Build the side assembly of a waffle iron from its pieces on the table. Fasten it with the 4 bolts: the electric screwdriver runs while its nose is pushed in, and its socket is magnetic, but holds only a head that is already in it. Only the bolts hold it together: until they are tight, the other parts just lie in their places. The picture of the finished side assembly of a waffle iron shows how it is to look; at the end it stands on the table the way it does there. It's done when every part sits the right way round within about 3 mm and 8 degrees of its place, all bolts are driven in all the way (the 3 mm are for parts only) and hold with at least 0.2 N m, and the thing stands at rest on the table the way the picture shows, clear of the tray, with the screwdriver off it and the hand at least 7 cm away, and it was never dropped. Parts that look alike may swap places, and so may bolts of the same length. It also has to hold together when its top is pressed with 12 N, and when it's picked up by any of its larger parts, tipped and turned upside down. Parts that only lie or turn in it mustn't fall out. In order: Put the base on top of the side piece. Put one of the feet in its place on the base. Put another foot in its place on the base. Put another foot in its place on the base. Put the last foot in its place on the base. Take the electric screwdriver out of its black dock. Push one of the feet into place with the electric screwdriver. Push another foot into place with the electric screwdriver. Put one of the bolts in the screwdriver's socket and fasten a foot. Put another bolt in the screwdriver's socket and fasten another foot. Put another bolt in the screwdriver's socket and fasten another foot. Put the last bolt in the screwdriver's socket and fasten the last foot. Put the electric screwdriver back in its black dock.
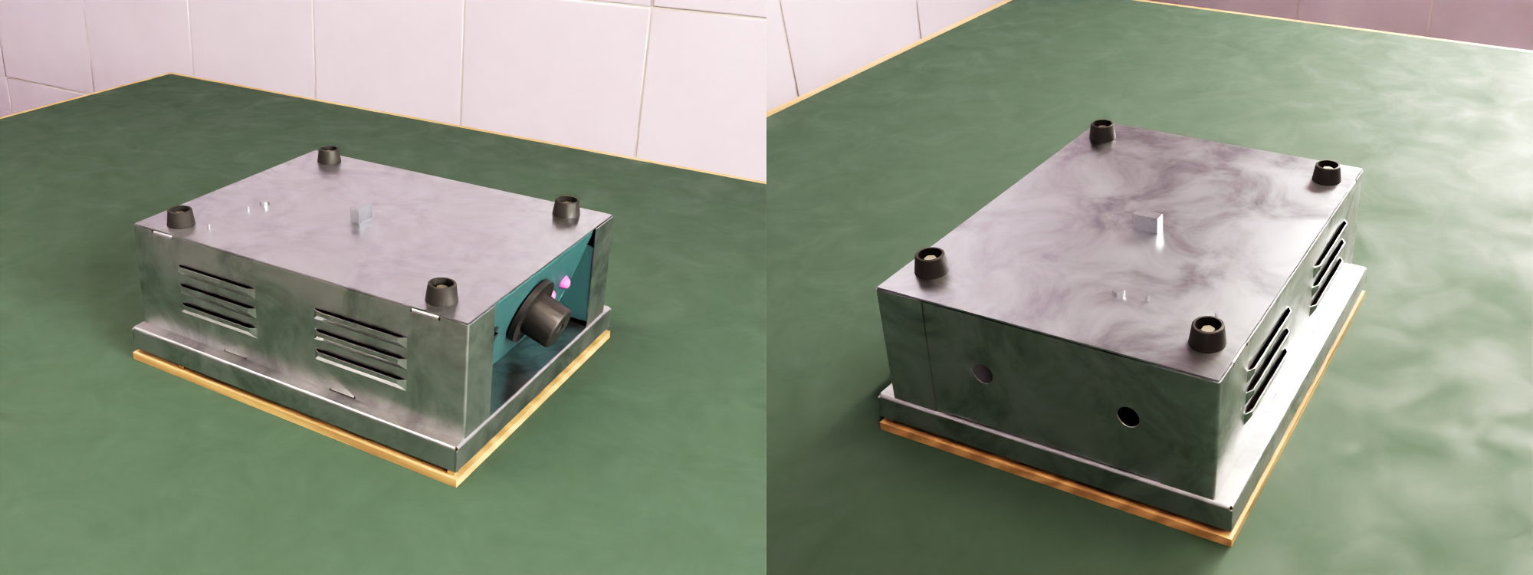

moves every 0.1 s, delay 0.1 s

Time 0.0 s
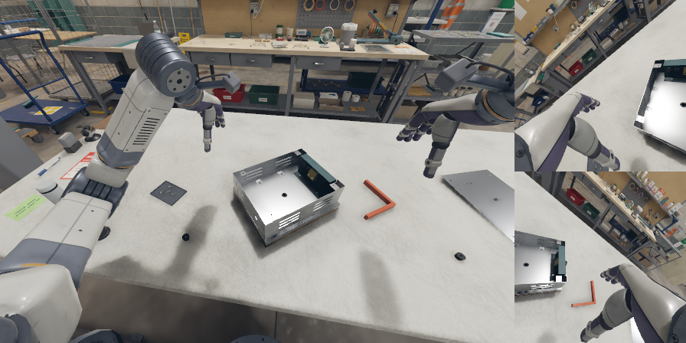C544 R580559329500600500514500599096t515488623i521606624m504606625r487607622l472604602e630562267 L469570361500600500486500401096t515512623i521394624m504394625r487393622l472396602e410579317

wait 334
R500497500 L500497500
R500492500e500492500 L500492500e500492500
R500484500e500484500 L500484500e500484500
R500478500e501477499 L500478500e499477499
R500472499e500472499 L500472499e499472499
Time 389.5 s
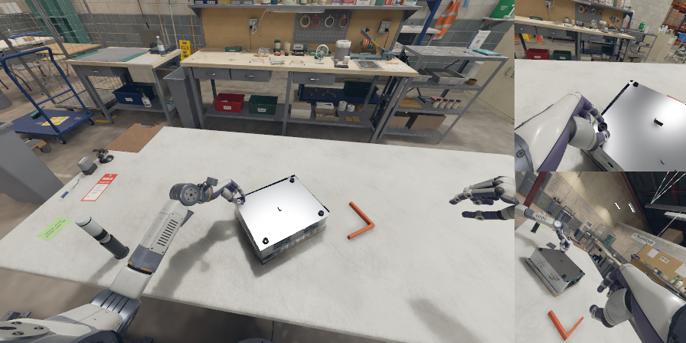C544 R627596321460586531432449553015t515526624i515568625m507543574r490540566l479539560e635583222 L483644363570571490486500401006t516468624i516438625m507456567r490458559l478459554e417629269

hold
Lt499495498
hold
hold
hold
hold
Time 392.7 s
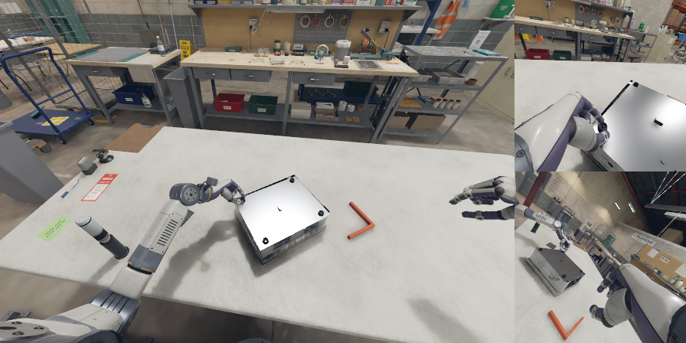C544 R627596321460586531432449553015t515526624i515568625m507543574r490540566l479539560e635583222 L483644363570571490486500401007t515469624i516436626m507456567r490458559l478459554e417629269

hold
hold
Lt499502500
hold
hold
L500499500
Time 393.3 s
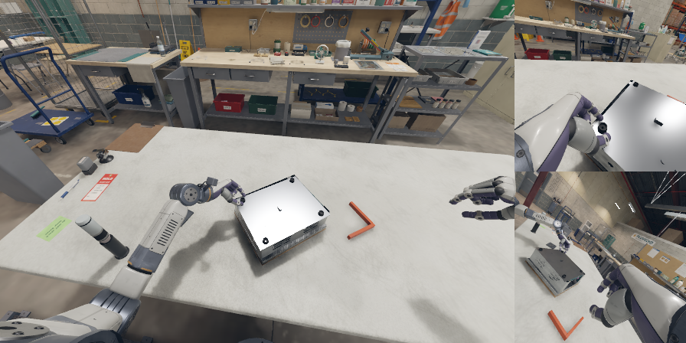C544 R627596321460586531432449553015t515526624i515568625m507543574r490540566l479539560e635583222 L483644363570571490486500401014t515473624i515432626m506456567r490458559l478459554e417629269

L500496500
L500492500
L500490500m500500503r500501503l500501503
L500489500m500500505r500501505l500501504
L500491500m500500506r500501505l500501504
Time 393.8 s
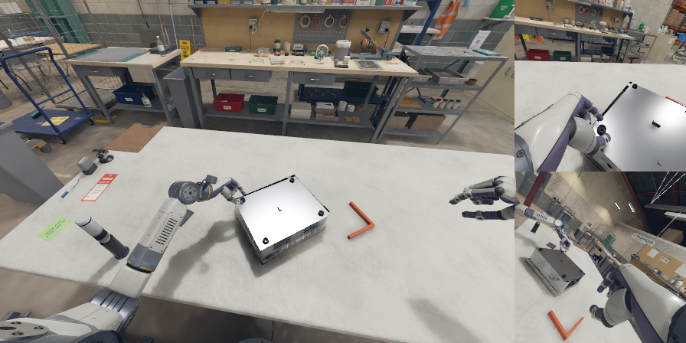C544 R627596321460586531432449553015t515526624i515568625m507543574r490540566l479539560e635583222 L483640363570571490486500401015t515474624i515432626m506457569r490459562l478460556e416629270

L500494500r500501504l500501503
Lt500501500
Lm500500502
hold
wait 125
L497492498501501500500
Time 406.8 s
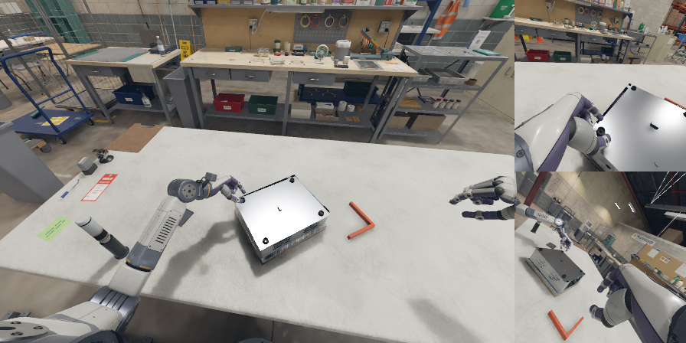C544 R627596321460586531432449553015t515526624i515568625m507543574r490540566l479539560e635583222 L483639363570571490486500401016t514475624i516432626m507457574r490460565l478461559e416628270

L493481495504503501500
L485469488509507503500
L477463481513512505500
L469460476517515506500
L466462473519517506500
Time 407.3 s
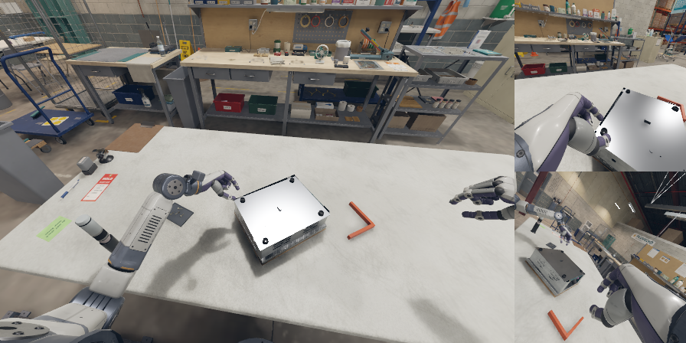C544 R627596321460586531432449553015t515526624i515568625m507543574r490540566l479539560e635583222 L474625357564576493472515405016t514475624i516432626m507457574r490460566l478461559e405624268

L464465471520518506500
L464468470520519507500e465482479
L463469470521519507500
L463469470521519507500
L462469469521519507500
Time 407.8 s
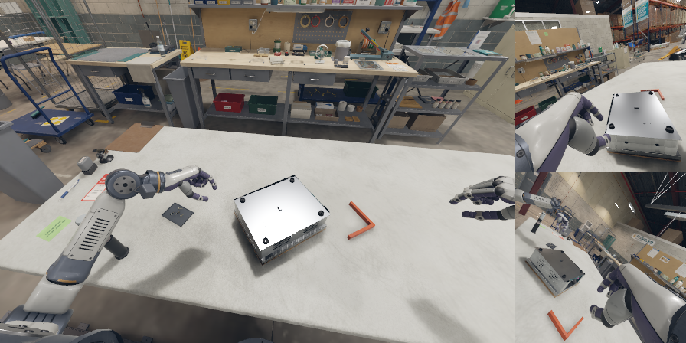C544 R627596321460586531432449553015t515526624i515568625m507543574r490540566l479539560e635583222 L457609343554584503443539428016t514475624i516432626m507457574r490460566l478461559e388615258

L462469469521519507500
L464471471520518506500
L468473475517516506500
L474478480513513505500
L480483485510510503500
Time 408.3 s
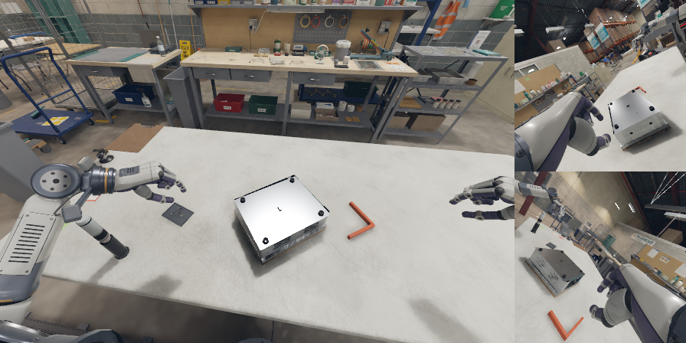C544 R627596321460586531432449553015t515526624i515568625m507543574r490540566l479539560e635583223 L441596330547587516422549461016t514475624i516432626m507457574r490460566l478461559e382610249

L488491491506506502500
hold
L499499500500501500500
hold
hold
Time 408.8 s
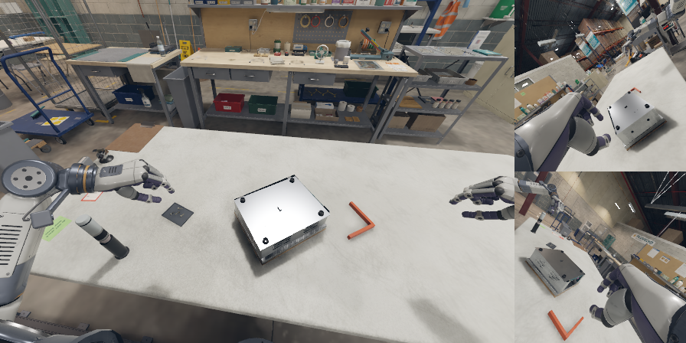C544 R627596321460586531432449553015t515526624i515568625m507543574r490540566l479539560e635583222 L438593328547587518420550468016t514475624i516432626m507457574r490460566l478461559e381610249

hold
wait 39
B500503500
B500513500
B500528500
B500543500
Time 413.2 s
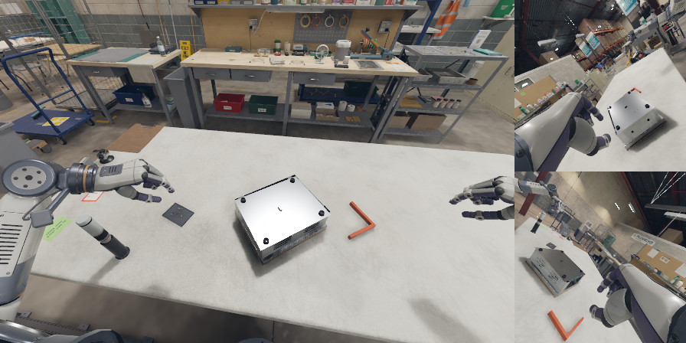C544 R626597321460586531433449553015t515526624i515568625m507543574r490540566l479539560e631583223 L437593328546587518419550468016t514475624i516432626m507457574r490460566l478461559e378610249

B500554500
L495502500 B500561500
B500564500
B500562500
B500555500
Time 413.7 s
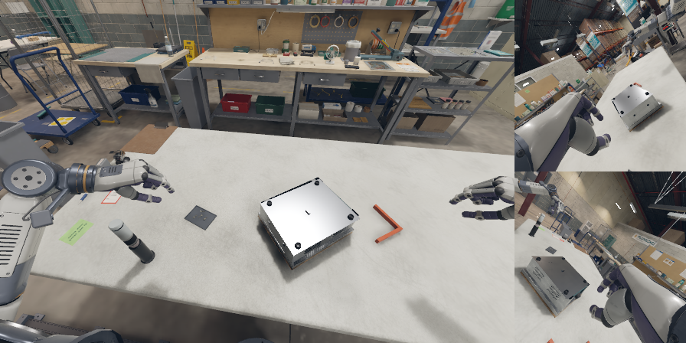C544 R627596321460586531432449553015t515526624i515568625m507543574r490540566l479539560e632583223 L438593328547587518420550468016t514475624i516432626m507457574r490460566l478461559e379610249

B500546500
B500534501
B500520500
B500506502
B500500508
